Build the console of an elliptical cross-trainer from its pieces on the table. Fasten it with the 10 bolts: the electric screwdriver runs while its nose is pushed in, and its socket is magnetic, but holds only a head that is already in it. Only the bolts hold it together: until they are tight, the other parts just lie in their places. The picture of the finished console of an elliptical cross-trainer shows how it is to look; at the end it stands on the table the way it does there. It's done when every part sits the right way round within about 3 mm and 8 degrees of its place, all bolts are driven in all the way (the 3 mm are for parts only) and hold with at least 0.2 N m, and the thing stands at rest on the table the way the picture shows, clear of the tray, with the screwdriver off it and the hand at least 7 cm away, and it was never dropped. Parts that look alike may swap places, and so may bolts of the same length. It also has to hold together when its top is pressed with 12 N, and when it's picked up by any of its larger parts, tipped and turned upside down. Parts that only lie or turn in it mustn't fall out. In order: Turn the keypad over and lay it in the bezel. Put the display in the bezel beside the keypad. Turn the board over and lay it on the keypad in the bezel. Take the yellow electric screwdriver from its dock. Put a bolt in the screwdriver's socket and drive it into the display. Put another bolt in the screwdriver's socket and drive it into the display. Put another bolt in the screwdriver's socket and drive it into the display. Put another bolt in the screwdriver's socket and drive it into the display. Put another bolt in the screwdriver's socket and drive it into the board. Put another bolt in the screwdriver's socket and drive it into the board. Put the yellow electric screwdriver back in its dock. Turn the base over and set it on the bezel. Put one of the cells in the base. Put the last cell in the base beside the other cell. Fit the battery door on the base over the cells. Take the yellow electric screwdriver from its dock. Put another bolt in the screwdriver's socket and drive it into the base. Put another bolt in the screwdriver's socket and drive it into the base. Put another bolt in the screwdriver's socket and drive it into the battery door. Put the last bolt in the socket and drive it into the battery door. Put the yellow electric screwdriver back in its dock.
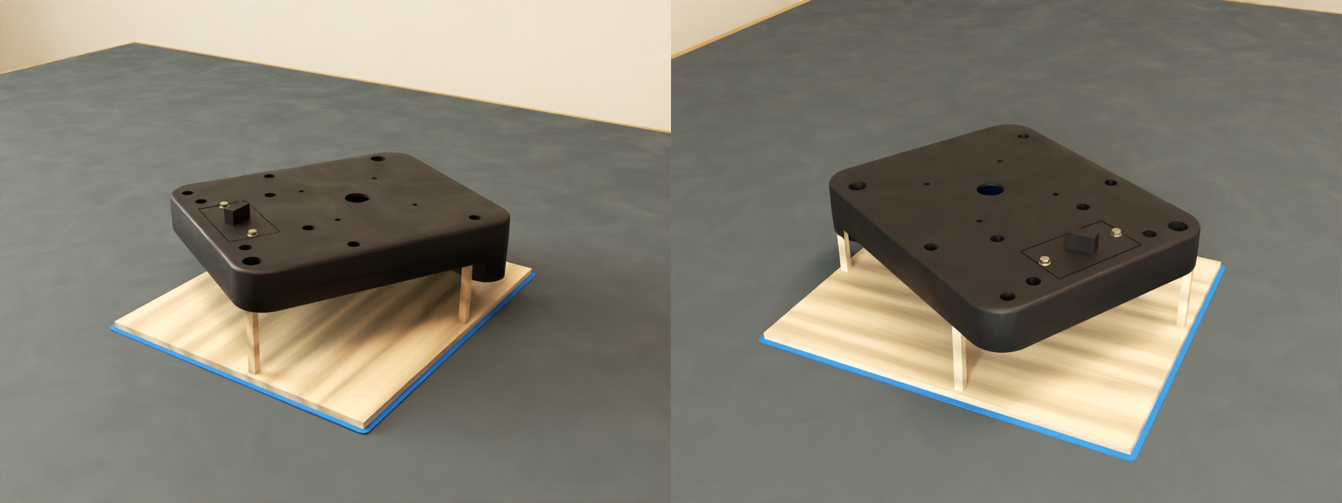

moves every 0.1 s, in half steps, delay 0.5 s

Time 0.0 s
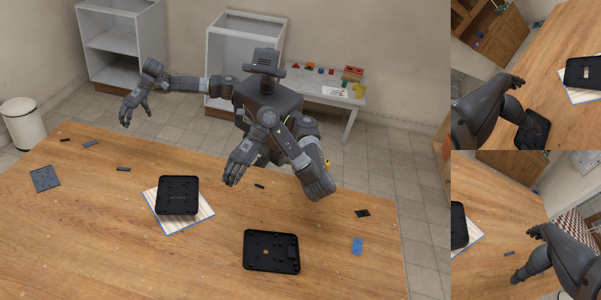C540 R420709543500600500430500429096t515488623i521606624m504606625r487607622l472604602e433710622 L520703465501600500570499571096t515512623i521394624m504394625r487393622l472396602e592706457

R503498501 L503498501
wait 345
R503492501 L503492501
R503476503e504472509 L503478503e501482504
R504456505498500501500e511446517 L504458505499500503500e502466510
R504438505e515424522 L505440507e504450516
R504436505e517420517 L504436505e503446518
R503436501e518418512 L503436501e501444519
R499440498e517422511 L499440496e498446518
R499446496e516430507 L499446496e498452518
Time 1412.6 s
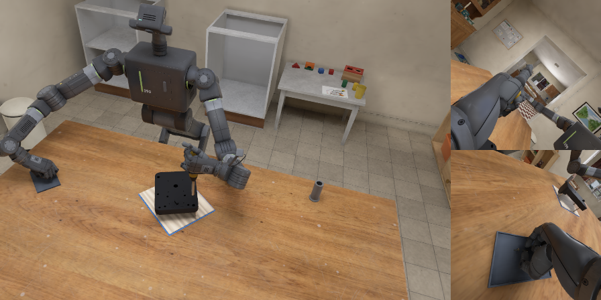C540 R317780521500600499598500518003t518534607i518560608m506543574r490541566l479539560e315716584 L474693485437487577574521564000t568406579i521466568m506470560r489475555l471457571e514739533

R501498502
hold
hold
hold
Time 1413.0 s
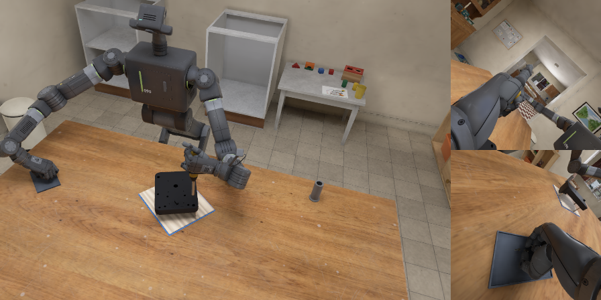C540 R317780522500600499598500518003t518534607i518560608m506543574r490541566l479539560e315717584 L474693485437487577574521564000t568406579i521466568m506470560r489475555l471457571e514739533

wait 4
Rt500502500i500497500
Rt500505500i501495500
Rt500504500i501495500
Rt500503500i501495500
Ri500495500
Rt500501500
Rt500503500
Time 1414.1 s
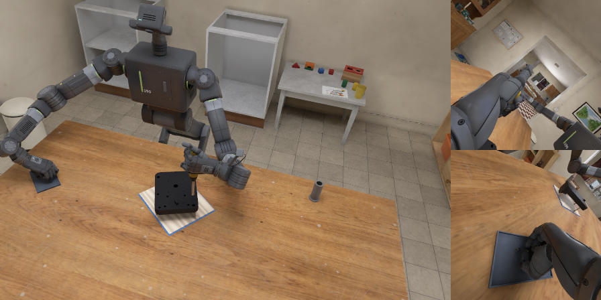C540 R317780522500600499598500518001t518535607i518558608m506543574r490541566l479539560e315717585 L474693485437487577574521564000t568406579i521466568m506470560r489475555l471457571e514739533

R500498500t500500499i500499499
Rt500503498i501497498m500500499r500500499l500500499
R500496500t500505497i501494496m500500497r500500497l501500497
R501494502
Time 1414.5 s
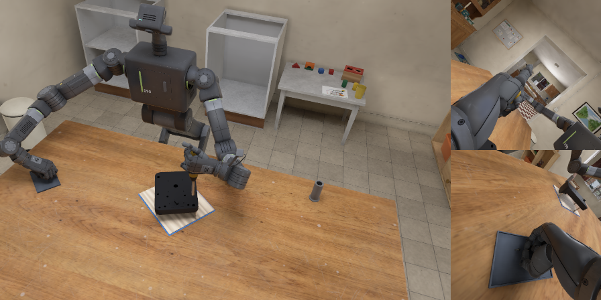C540 R317780522500600499598500518000t518539607i519552608m506543574r490541566l479539560e315716585 L474693485437487577574521564000t568406579i521466568m506470560r489475555l471457571e514739533

R501492502t501505497m500500497r500500497l501501497
R501490502m500500497r500500497l500500497
Rm500500497l500500498
Rm500500497r500500497l500500498
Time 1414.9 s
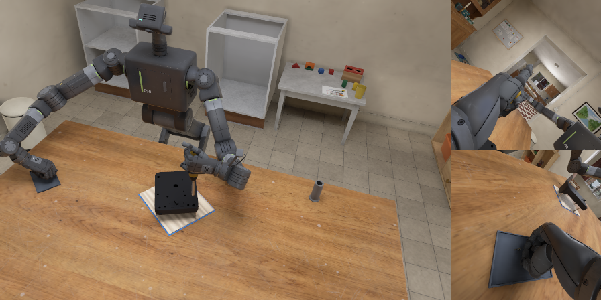C540 R317780521500600499598500518000t518539606i519552608m506543573r490541565l479539559e315716584 L474693485437487577574521564000t568406579i521466568m506470560r489475555l471457571e514739533

Rm500500497l500501498
Rm500500497r499501497l500501498
Rm500500497l500501498
Rm500500497r500501498
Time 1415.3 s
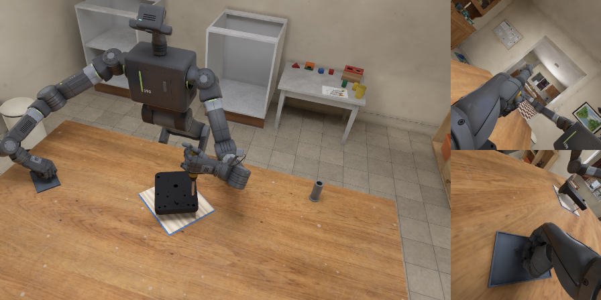C540 R317779521500600499598500518000t518539606i519552608m507544569r491540561l479539555e314716585 L474693485437487577574521564000t568406579i521466568m506470560r489475555l471457571e514739533

Rm500501498l500501499
Rr500501499
Rm500501499l500501499
Rr499501499
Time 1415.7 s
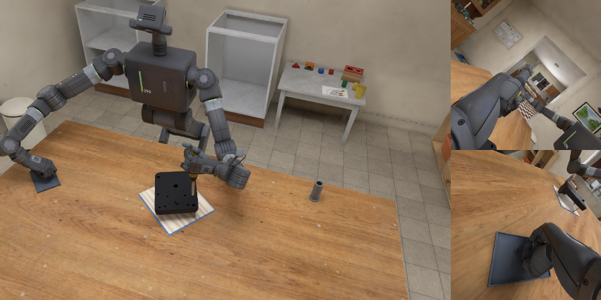C540 R317779521500600499598500518000t518539606i519552608m507544566r490541558l479540553e314716585 L474693485437487577574521564000t568406579i521466568m506470560r489475555l471457571e514739533

Rt501511494i502489493m500500501r500501501l500500501
Rt502517489i504483487r500500501
R501494502t503520486i505481484 L494494502
R501488504t503521486r500500499 L485490498500500500500
R501478502m500500499l500500499 L467484495
R501470502i505480484r500501499 L454478492501500502500
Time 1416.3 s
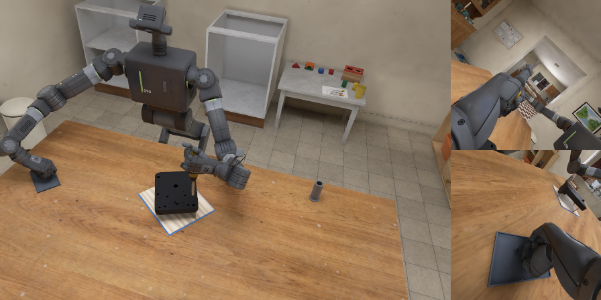C540 R317779521500600499598500518000t518539606i519552608m507545563r490542556l478542551e314716585 L474693485437487577574521564000t568406579i521466568m506470560r489475555l471457571e514739533

R506464500497498497500 L436472489503498503500
R516462504492496494500 L423466487
R526464505485492490500 L411460486505498503500
R535470506477490486500 L400454487505498503500
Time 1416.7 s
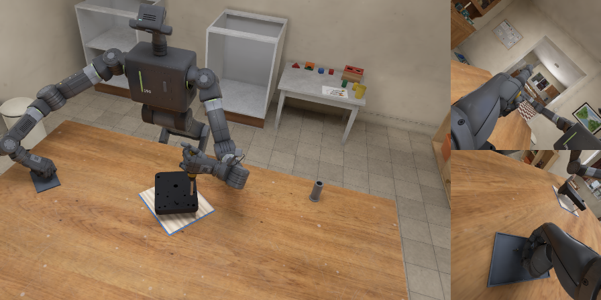C540 R317777522500600499598500518000t517540606i519552608m507545564r490542557l478541552e314716585 L471692484437486577574521564000t568406579i521466568m506470560r489475555l471457571e512739533

R543474506470486484500 L393454489505496503500
R548476507467484480500 L394456493505496503500
R550472506467484478500 L394456500505496503500
R550472506467484478500 L393458504505496503500
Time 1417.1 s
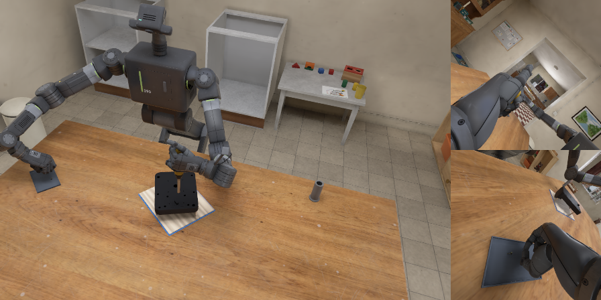C540 R320771521503600495598498521000t517539607i519552609m507545563r490543556l478541551e312714589 L457686481437483576573521565000t568406579i521466568m506470560r489475555l471457571e505738529

R552474506467484478500 L390458509504496501500e455488490
R550474506465482479500 L389460511504494501500e477482486
R550474506465482479500 L390464515504494499500e487480485
R552474506465484481500e497508526 L391470519504494499500e487478485
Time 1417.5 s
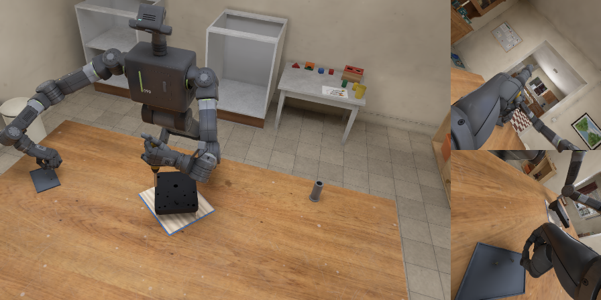C540 R329766521516596475595492531000t517539607i519552609m507545563r490543556l478541551e309716597 L436678479437479574572520567000t568406579i521466568m506470560r489475555l471457571e493736526

R552476506467484480500 L393474527502494499500e487478485
R551476504467484478500 L395476533502494499500e493474483
R554478505467482478500 L395482539501492498500e488478487
R555478503465482479500 L395488541501492496500
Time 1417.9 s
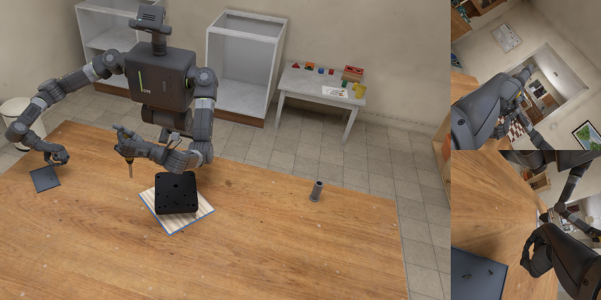C540 R339761521533584457589488544000t517539607i519551609m507545563r490543556l478541551e308718604 L414670481435476572570518569000t568406579i521466568m506470560r489475555l471457571e486733523

R554478501465482481500 L397494547501490496500
R554476501467484480500i505480483 L398496550501490496500
R554476501467484478500 L400500556499490496500e457494504
R555480503467484478500 L402504558497488497500
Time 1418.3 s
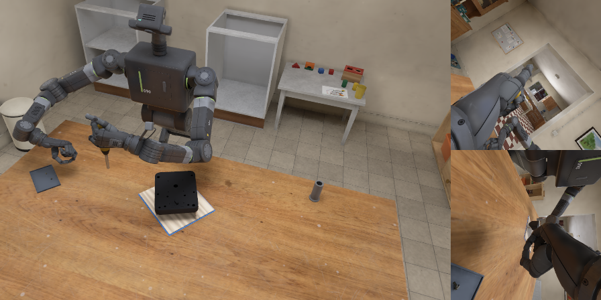C540 R349756522548568444582488556000t517539607i519551609m507545563r490543556l478541551e309721608 L393666486433475570568517571000t568406579i521466568m506470560r489475555l471457571e483728520

R552480501467484480500 L407514558494488495500
R552480501470484482500e529540492 L412522561494486495500e470490503
R549480496473486485500e535546486 L420530563492484494500
R549484490480490487500e542548479 L427540563490482495500
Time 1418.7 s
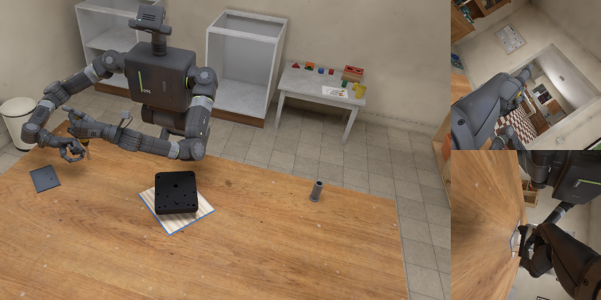C540 R360751521563547438573491567000t517539607i519551609m507545563r490543556l478541551e311726609 L372666495428477566564515575000t568406579i521466568m506470560r489475555l471457571e474727521

R545486483488494493500 L440542557490484495500
R538490479 L453542547491486496500e467528530
R530494481 L472538531493490496500e481524522
R523494485 L486536517e500508506
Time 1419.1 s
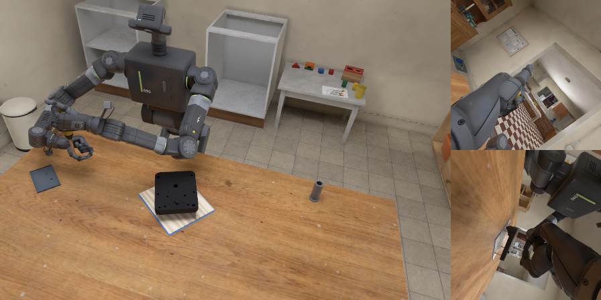C540 R370747521574525437565498576000t517539607i519551608m507545563r490543556l478541551e316733607 L354671507423481560558517580000t568406579i521466568m506470560r489475555l471457571e468726521

R514496492 L497522505
R507496496 L502512501
hold
hold
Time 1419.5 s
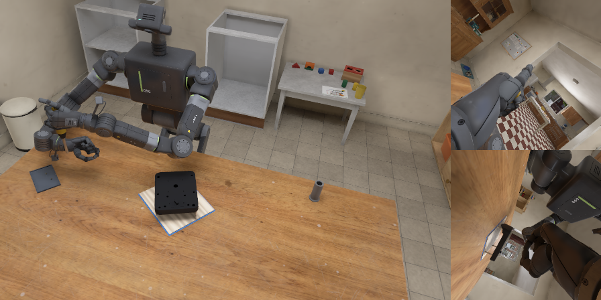C540 R377745517576519438563500578000t517539607i519551608m507545563r490543556l478541551e321738602 L344679516417486554551520584000t568406579i521466568m506470560r489475555l471457571e463730525

hold
hold
hold
hold
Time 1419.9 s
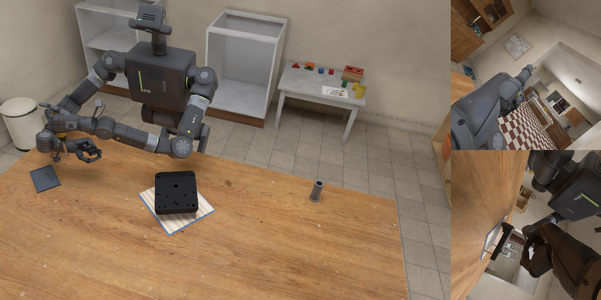C540 R379745516576519438563500578000t517539607i519551608m507545563r490543556l478541551e322738601 L343683516417486553550520584000t568406579i521466568m506470560r489475555l471457571e464730525

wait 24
L506496505
L519498509498494499500
L537500514498490499500e508550535
L555504517500484500500e516566549
L566504518500482500500
L569508522500482500500
Ri505480482 L567506522498482501500e523556558
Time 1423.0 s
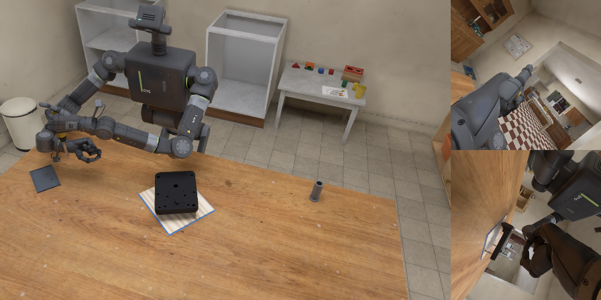C540 R378745516576519438563500578000t517539607i519551608m507545563r490543556l478541551e322738601 L344683517417486553550520584000t568406579i521466568m506470560r489475555l471457571e464732527

R502498501 L558504521498484501500e525542545
L550502515500486500500
L534504511500492500500
Rt504520486 L523506508
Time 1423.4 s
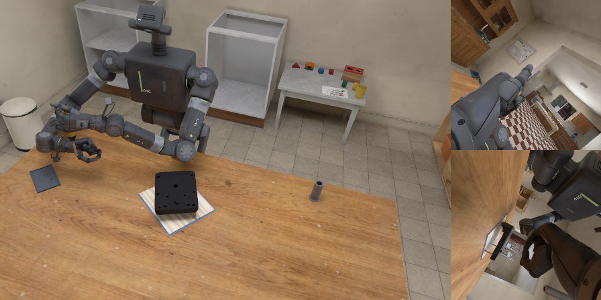C540 R379745516576519438563500578000t517539607i519551608m507545563r490543556l478541551e322738601 L354684519411487544541520589000t568406579i521466568m506470560r489475555l471457571e468745538

hold
L505500503499500498500
hold
hold
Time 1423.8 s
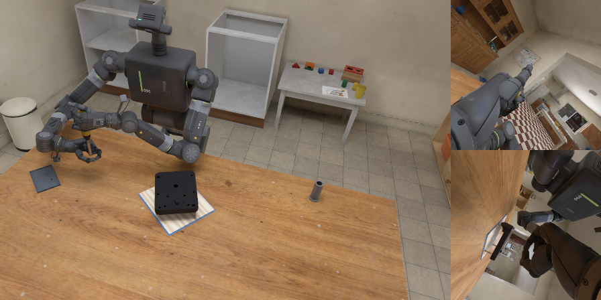C540 R379745516576519438563500578000t518539607i519551608m507545563r490543556l478541551e322738601 L364686522407486534531520593000t568406579i521466568m506470560r489475555l471457571e471752546

hold
hold
hold
hold
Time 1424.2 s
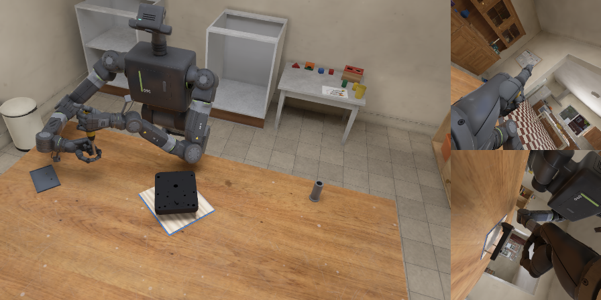C540 R379745516576519438563500578000t518539607i519551608m507545563r490543556l478541551e322738601 L366687522407486534530520593000t568406579i521466568m506470560r489475555l471457571e473753547

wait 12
R502492501500502500500
R505486503500504500500
R507480502
R507482502498504501500
R505484503498504501500
R505488503500504500500
hold
R502494501
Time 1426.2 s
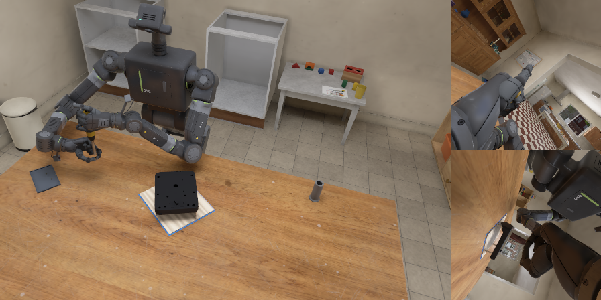C540 R379744516575519437564499577000t518539607i519551608m507545563r490543556l478541551e322738602 L366687522407486534531520593000t568406579i521466568m506470560r489475555l471457571e473753547

R502494501
R502492499
hold
hold
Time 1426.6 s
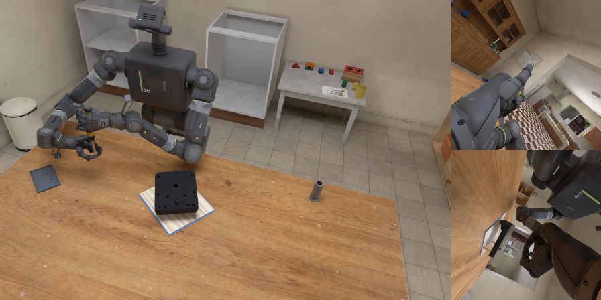C540 R379741516574519435566500575000t518539607i519551608m507545563r490543556l478541551e321738603 L366687522407486534531520593000t568406579i521466568m506470560r489475555l471457571e473753547

R501496504
hold
hold
R502496501
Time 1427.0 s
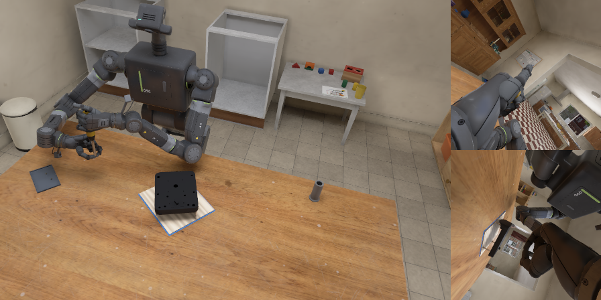C540 R379740516574519435566500575000t518539607i519551608m507545563r490543556l478541551e321737602 L366687522407486534531520593000t568406579i521466568m506470560r489475555l471457571e473753547

hold
hold
hold
hold
hold
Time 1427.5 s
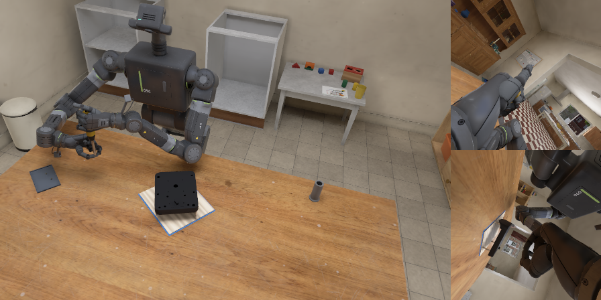C540 R379740516574519435566500575000t518539607i519551608m507545563r490543556l478541551e321737603 L366687522407486534531520593000t568406579i521466568m506470560r489475555l471457571e472753547

R502498501
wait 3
R502496499500494500500
R504496499500490500500
R504496499500488500500
R503496503498490501500t503520487
R501496504498498501500
R501496504500506500500
R501496504501516502500
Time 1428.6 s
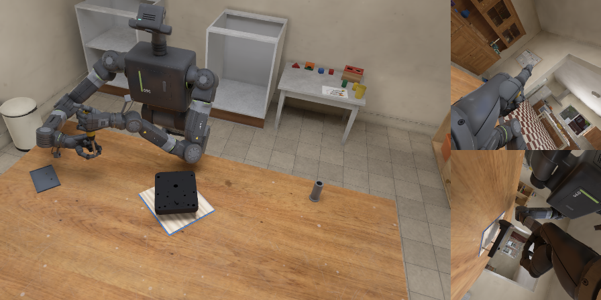C540 R379740516576519437564499577000t518539607i519551608m507545563r490543556l478541551e321737601 L366687522407486534530520593000t568406579i521466568m506470560r489475555l471457571e472753547

R501496504501522502500
R502496501500520500500
R502496499500514500500
R502498499500504500500
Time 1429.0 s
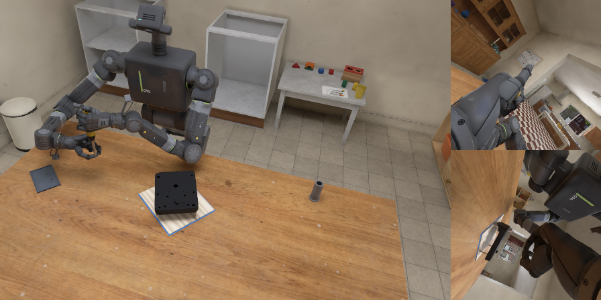C540 R379740516577519439562500578000t518539607i519551608m507545563r490543556l478541551e322737600 L366687522407487534531520593000t568406579i521466568m506470560r489475555l471457571e472753547

R504496499500494500500
R504498499500488500500
R502496501500488500500
R501498502
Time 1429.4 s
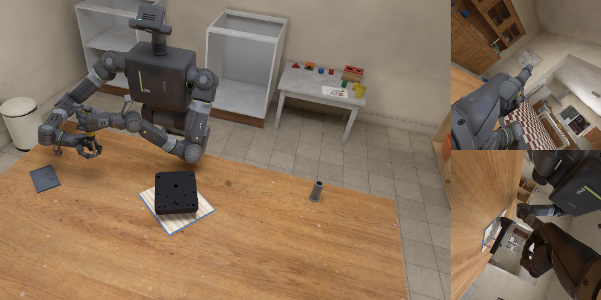C540 R379740516569519430571500570000t518539607i519551608m507545563r490543556l478541551e321738606 L366687523407486534531520593000t568406579i521466568m506470560r489475555l471457571e472753547

hold
R502500501
hold
hold
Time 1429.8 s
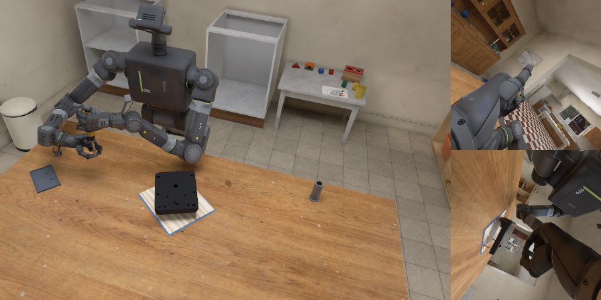C540 R379740516573519434567500574000t518539607i519551608m507545563r490543556l478541551e321738603 L366687522407487534531520593000t568406579i521466568m506470560r489475555l471457571e473753547

hold
hold
hold
hold
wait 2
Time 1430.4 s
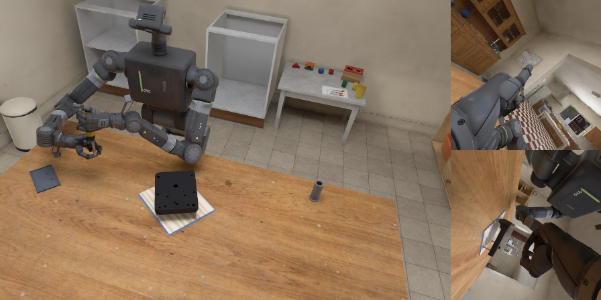C540 R379740516573519435567500575000t518540607i519551608m507545563r490543556l478541551e321738603 L366687522407486534530520593000t567406579i521466568m506470560r489475555l471457571e473753547

hold
hold
hold
hold
hold
hold
hold
hold
hold
hold
hold
hold
hold
hold
hold
hold
hold
Ri505480481
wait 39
R502496501
Rt503515491i504484487
Rt501505497i501494496
R502498501t500499500i500501500
hold
Rt500498500i500502500
Rt500497500i500503500
Rt500494500i499507500m500500502r500499501l500499501
Ri499508500m500499506r500500503
Rt500498500i499505500r500498506l501498505
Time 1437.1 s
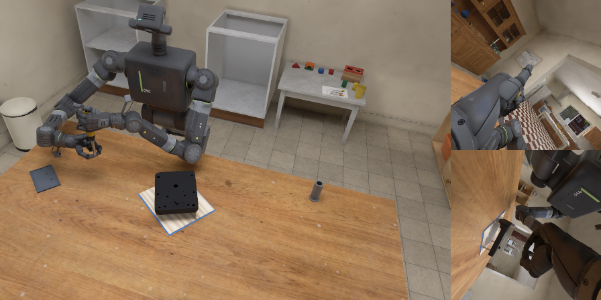C540 R379740516573519435567500575000t518539607i519552608m507545563r490543556l478541551e321738603 L366687522407486534531520593000t567406579i521466568m506470560r489475555l471457571e473753547

Rm500500506r500499503l501499504
Rm499500506r500497504l501498504
Ri500500499r500498503l501499503
R502500501r500499503
